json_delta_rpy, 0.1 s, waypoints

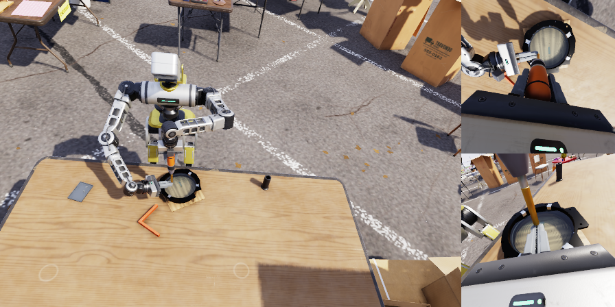R 466 32 90, -40 86 -30, 91 42 0, 1. L 461 42 274, -1 0 -100, -10 99 0, 37. Base. Camera 1431 153 1396, -67 12 -73, 5 99 12

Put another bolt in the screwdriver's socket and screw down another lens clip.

{"right": {"position": {"x": -0.3, "y": -0.1, "z": -0.6}, "rotation": {"roll": -0.1, "pitch": -0.1, "yaw": 0.0}, "grip": 0.08}, "left": {"position": {"x": -0.2, "y": 0.2, "z": 1.2}, "rotation": {"roll": -0.1, "pitch": -0.1, "yaw": -0.2}, "grip": 0.24}, "base": {"forward": 0.0, "left": -0.1, "turn_left": 0.0}}
